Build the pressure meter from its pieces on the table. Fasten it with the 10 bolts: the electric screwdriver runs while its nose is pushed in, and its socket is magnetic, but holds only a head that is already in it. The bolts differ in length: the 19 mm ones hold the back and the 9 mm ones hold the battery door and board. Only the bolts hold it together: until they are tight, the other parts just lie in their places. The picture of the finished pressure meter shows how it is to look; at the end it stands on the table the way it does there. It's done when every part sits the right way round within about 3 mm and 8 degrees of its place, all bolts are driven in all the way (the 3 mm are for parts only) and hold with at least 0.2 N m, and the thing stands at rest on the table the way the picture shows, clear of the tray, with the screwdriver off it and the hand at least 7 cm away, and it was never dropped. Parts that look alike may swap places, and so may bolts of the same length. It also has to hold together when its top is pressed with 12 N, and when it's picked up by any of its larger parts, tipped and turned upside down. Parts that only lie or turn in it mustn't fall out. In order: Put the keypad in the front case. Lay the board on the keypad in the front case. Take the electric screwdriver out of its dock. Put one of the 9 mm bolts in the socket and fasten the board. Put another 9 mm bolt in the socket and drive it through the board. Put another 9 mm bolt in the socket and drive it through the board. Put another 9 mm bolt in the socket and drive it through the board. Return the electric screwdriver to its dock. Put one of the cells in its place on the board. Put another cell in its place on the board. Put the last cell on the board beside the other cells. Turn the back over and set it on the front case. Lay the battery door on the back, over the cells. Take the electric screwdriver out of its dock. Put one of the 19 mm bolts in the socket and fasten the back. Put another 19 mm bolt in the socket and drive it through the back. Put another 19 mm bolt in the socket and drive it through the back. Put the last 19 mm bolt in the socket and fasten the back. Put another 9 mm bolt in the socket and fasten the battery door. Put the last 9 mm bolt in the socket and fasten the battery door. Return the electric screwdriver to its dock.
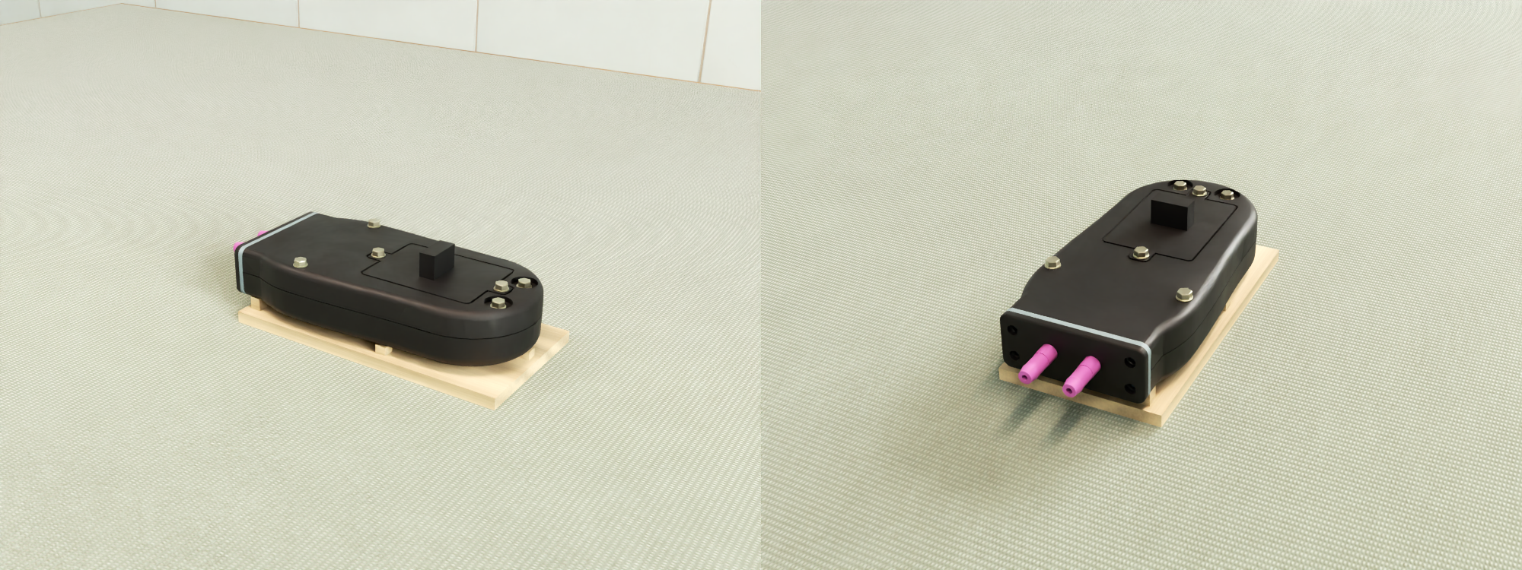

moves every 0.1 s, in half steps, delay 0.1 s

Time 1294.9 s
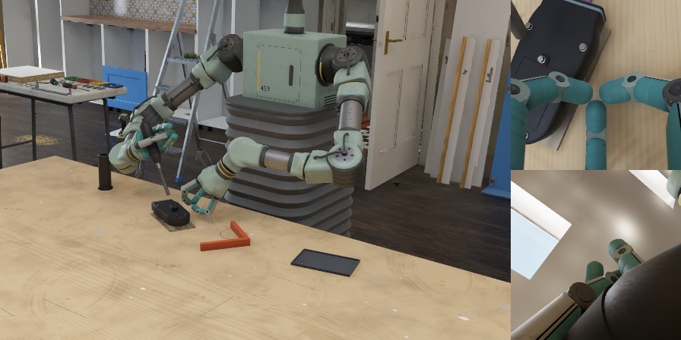C517 R441614696560451437573500569026t500527634i514514656m485507655e413627802 L458666697439575525523486596008t500512633i510494633m490494633e560622659

Rt506508493
Rt506508493i497495499m500497499
Rt506508493m501496499
Rt506508493m502496499
Rt506508493
Rt506508493i497495499
R505496495504498501500t506508493
R504498489508498500500t506508493
R505500483511498502500t506508493i497495499m500498500
R504502481513498502500t506508493
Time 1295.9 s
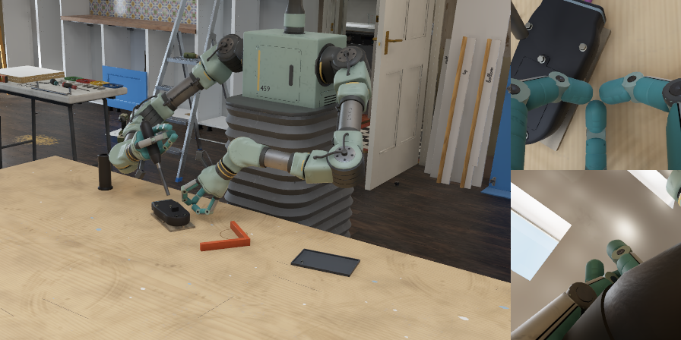C517 R441614695561452436572499569024t500527634i513513656m487506654e412626801 L458666697439575525523486596008t500512633i510494633m490494633e560622659

R504502481515496501500t506508493m499498501
R504504479515496501500t506508493i498495499m498498501e488484480
R504502479515496501500t506508493m497499501
R504502479515498501500t506508493m499497500
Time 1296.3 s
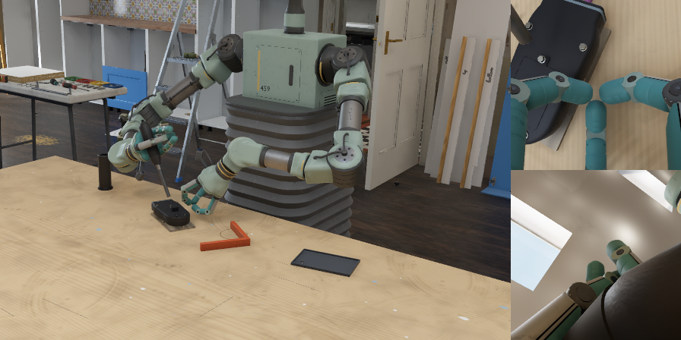C517 R441615692562457434571494570027t500527634i512512655m483509656e411624799 L458666697439575525523486596008t500512633i510494633m490494633e560622659

R506502478515498501500t506508493m501496499
R506500478515498501500t506508493
R506500476515496501500t506508493
R504500477515496501500t506508493m499497500
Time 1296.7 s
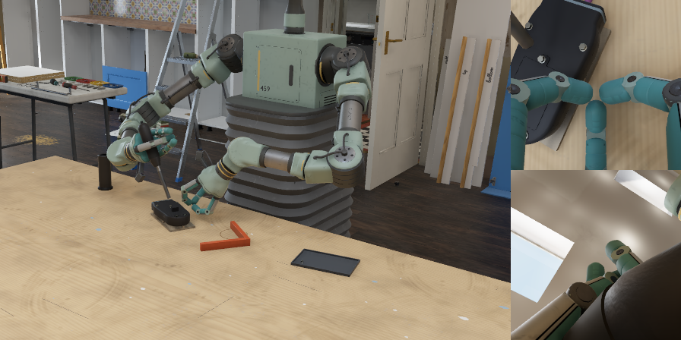C517 R442616688563462432570488571026t500527634i512512655m484509656e410622797 L458666697439575525523486596008t500512633i510494633m490494633e560622659

R504500477515496501500t506508493m500496500
R504500479515498501500t506508493
R506500478515498501500t506508493i499496499m499497500
R506500478515498501500t506508493m500496499
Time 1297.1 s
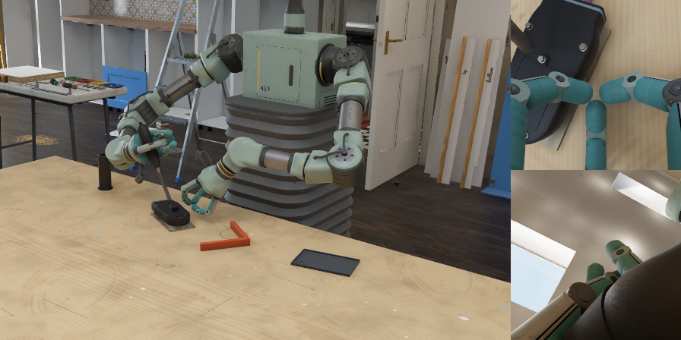C517 R442617685564466431569484571027t500527635i512512655m482510657e408620794 L458666697439575525523486596008t500512633i510494633m490494633e560622659

R506500478515496501500t506508493m501495499
R504502479515496501500t506508493m500495499
R502500479515496501500t506508493i499496499m502494498
R504502479515498501500t506508493
